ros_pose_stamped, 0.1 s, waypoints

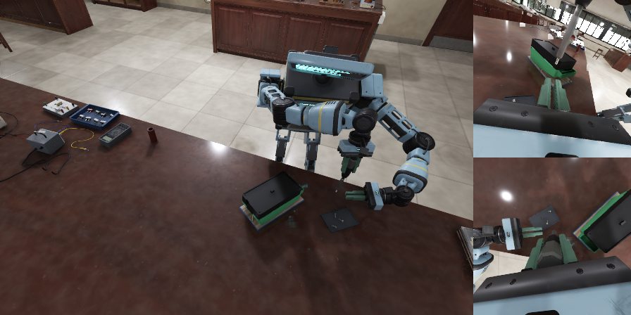R 568 90 313, 20 3 -98, 15 -99 0, 29. L 563 149 144, 0 -98 -18, -99 -2 12, 7. Base. Camera 1240 -264 1009, -69 -8 -72, -14 99 1
right_pose: {position: {x: 0.5677, y: 0.0903, z: 0.3129}, orientation: {x: -0.992, y: -0.073, z: -0.102, w: 0.007}}
right_gripper: {position: 0.0290}
left_pose: {position: {x: 0.5629, y: 0.1489, z: 0.1440}, orientation: {x: 0.575, y: -0.510, z: 0.425, w: 0.478}}
left_gripper: {position: 0.0071}
base: {forward: 0.0000, left: 0.0000, turn_left: 0.000}

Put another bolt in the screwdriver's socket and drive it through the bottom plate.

right_pose: {position: {x: 0.5998, y: 0.0055, z: 0.3120}, orientation: {x: -0.994, y: -0.024, z: -0.102, w: 0.003}}
right_gripper: {position: 0.0190}
left_pose: {position: {x: 0.5702, y: 0.1491, z: 0.1312}, orientation: {x: 0.736, y: -0.411, z: 0.263, w: 0.468}}
left_gripper: {position: 0.0085}
base: {forward: 0.0001, left: 0.0006, turn_left: 0.001}
